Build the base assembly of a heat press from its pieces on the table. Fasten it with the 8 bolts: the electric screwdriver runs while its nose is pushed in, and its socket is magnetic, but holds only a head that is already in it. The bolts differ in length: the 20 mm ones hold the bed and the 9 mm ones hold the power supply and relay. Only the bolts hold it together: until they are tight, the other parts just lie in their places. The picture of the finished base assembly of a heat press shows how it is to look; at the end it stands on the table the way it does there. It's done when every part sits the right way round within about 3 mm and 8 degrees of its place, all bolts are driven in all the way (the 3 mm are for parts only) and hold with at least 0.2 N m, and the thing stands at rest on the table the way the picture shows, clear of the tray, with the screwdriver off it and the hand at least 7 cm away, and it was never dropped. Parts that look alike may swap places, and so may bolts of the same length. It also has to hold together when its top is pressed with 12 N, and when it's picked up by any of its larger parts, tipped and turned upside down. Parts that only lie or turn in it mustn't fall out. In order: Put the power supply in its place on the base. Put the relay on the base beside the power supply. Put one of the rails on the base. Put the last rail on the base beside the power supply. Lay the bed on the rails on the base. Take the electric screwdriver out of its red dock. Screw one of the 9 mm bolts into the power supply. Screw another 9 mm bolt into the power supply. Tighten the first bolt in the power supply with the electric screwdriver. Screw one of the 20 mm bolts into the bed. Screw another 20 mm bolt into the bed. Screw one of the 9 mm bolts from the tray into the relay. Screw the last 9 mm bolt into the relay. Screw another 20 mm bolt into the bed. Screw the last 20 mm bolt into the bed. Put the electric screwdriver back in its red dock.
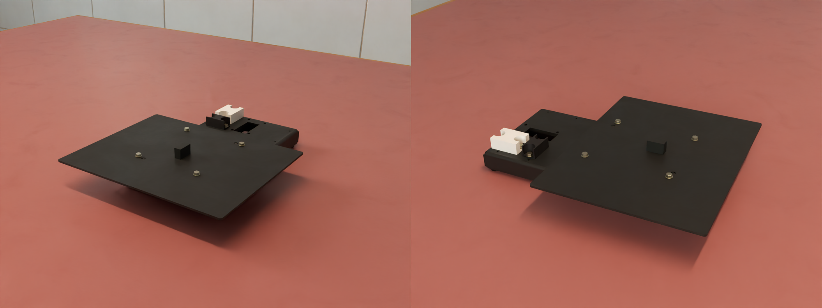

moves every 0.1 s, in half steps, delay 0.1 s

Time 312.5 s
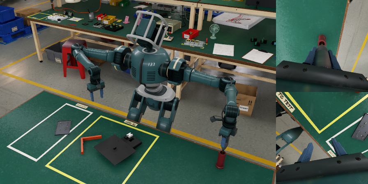C532 R427761643500600500419501441060e388698706 L615756528499600500563500578037e630709601

L497426501
L497432501
L499444502
L500458500
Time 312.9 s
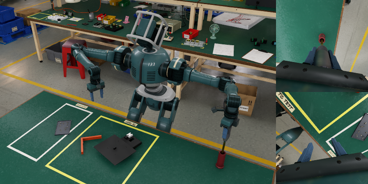C532 R427761643500600500419501441060e388698706 L614742528499600500563500578037e628708599

L500476500
hold
hold
L500498500
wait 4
